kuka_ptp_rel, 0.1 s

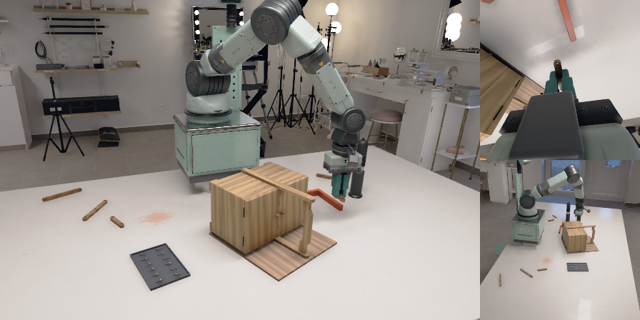R joints -12 55 34 106 -53 35 -89, 376 255 89, 1 0 -100, 18 98 0, 12. Camera 1160 -374 549, -87 35 -35, 37 93 2

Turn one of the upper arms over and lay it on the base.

PTP_REL {A1 2.41, A2 -2.50, A3 1.54, A4 1.76, A5 1.33, A6 0.89, A7 -1.67}
GRIP(6.4)
